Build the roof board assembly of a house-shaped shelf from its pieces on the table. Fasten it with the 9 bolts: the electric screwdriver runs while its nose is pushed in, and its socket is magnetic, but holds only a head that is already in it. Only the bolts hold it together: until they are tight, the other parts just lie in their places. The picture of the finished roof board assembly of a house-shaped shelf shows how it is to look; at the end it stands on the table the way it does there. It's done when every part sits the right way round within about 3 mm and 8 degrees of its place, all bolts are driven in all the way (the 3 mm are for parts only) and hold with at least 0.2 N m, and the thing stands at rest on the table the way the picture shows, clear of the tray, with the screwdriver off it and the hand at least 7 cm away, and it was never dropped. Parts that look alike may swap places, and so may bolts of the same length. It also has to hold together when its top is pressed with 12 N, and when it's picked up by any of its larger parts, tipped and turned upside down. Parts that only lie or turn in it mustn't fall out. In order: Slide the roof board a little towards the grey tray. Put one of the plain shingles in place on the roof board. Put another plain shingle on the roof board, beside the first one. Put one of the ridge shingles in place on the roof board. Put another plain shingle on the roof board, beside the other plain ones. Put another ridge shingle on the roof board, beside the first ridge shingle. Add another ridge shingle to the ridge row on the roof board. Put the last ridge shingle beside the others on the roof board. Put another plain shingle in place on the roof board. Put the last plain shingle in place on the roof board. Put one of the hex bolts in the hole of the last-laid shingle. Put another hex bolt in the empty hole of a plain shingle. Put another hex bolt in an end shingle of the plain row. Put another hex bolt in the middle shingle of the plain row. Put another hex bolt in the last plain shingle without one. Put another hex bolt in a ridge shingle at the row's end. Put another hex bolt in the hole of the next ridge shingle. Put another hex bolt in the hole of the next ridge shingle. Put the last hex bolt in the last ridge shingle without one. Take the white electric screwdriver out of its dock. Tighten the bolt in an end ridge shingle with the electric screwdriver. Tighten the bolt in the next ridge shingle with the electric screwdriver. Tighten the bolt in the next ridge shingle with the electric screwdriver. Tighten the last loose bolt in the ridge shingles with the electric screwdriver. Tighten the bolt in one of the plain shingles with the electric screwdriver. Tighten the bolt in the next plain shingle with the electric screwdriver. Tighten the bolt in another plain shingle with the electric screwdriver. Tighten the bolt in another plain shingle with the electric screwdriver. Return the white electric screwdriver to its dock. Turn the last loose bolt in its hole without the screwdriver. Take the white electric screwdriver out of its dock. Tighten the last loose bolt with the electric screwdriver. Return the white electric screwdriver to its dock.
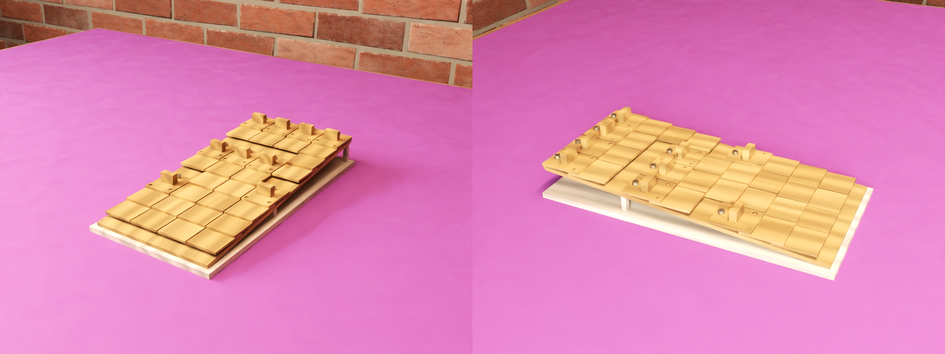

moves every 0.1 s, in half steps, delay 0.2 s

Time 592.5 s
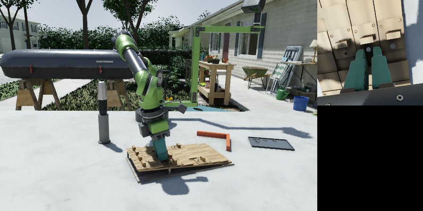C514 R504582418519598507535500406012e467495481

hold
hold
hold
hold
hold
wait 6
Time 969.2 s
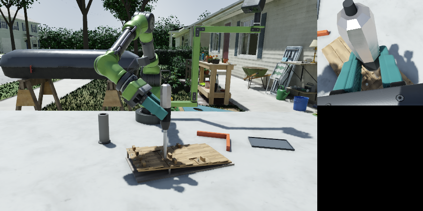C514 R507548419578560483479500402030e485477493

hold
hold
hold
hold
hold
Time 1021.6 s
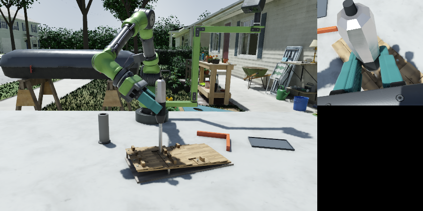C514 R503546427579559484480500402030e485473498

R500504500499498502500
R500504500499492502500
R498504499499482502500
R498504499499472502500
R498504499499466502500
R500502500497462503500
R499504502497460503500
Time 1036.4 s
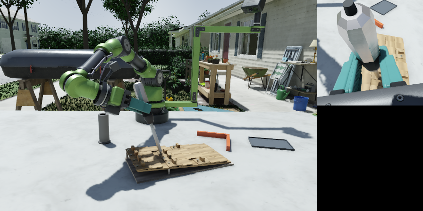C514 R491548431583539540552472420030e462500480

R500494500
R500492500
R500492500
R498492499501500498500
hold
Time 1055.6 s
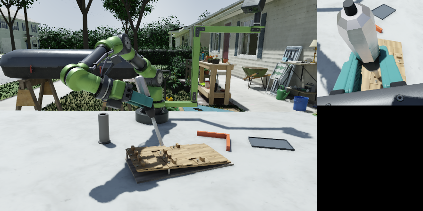C514 R493542431582540541553474419030e463498481

R534480489510504526500
R533482488510502526500
R532488490508502525500
R530490491507502523500
R529488503504500514500
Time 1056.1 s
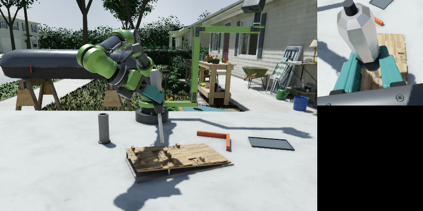C514 R502538429572555543555493417030e472494480

R525484520
R532474539
R544466554
R541484551
R530512542
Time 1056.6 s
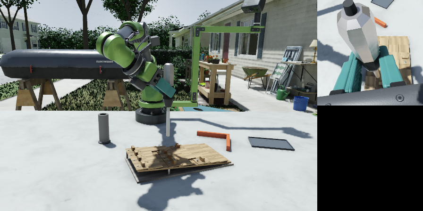C514 R510533434567560543555499416030e479487483

R517534527
R510544510
R502542501
R500534500
R498518499
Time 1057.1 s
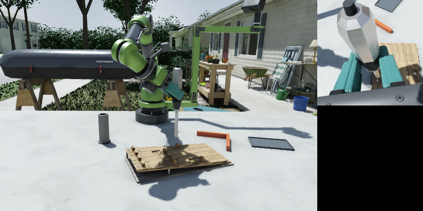C514 R516539442567560544555499416030e484479490

hold
hold
R500498500
R500498500502500501500
hold
hold
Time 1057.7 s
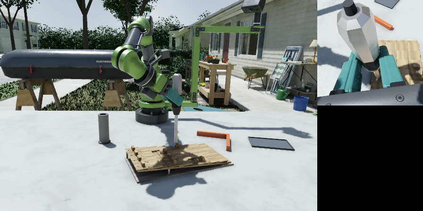C514 R516543441567560544555500416030e484480489

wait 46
R502500501
R504506508493500505500
R506510515487500510500
R508512519486500511500
R509512518488502511500
R507508511494500508500
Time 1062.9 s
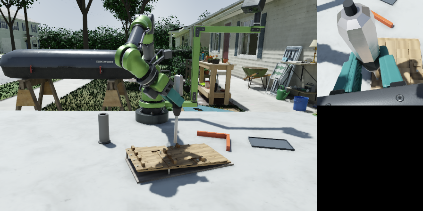C514 R517544443564565541555498416030e486478491

R502504504497500503500
R500500500
hold
hold
hold
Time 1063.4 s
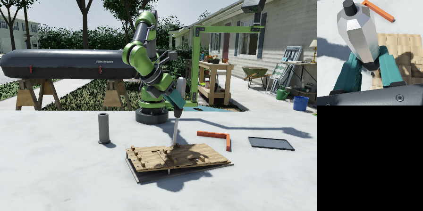C514 R518546446561571536554496416030e489474496

hold
R500500500
R500502497
R500504497
R501504498
R500506500
R500508500e508504496
R498508499
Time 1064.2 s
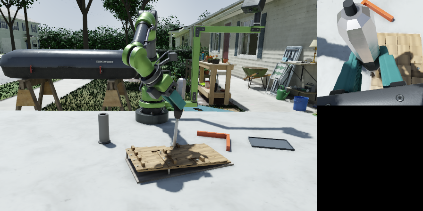C514 R518547445561571536554496416030e489474495

R498510499
R498510499
hold
R498508496500498497500
R492506491505498494500
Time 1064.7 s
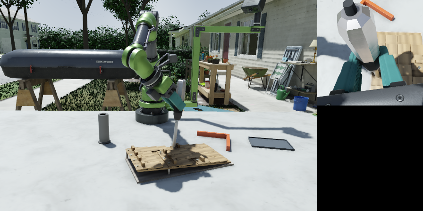C514 R518548445561570537554497416030e490475494

R487504484509500489500
R484504485509500489500
R487504487508500491500
R492508491506500492500
R495510493
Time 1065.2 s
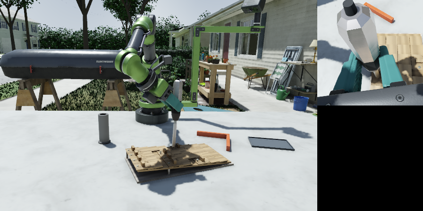C514 R516548442565564542555499416030e487480489

R498510499
R500510500498500499500
hold
hold
hold
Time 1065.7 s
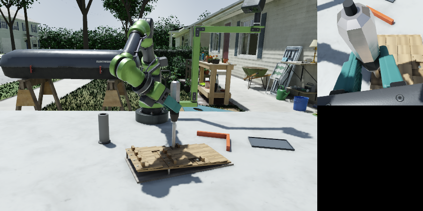C514 R515548441567560544555501416030e485483486

hold
hold
R499508502
R499510502
hold
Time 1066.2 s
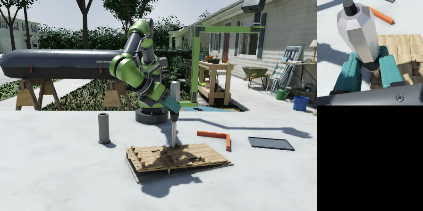C514 R515549441567560544555501416030e485483486

hold
R502510501
hold
hold
hold
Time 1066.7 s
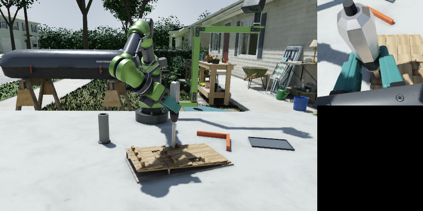C514 R514549441567560544554501416030e485483486

R500510500
R500512500
hold
hold
R500512503
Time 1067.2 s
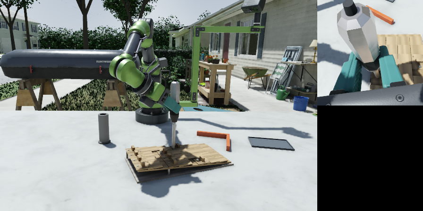C514 R514549441567560544554501416030e485483486

hold
hold
hold
hold
hold
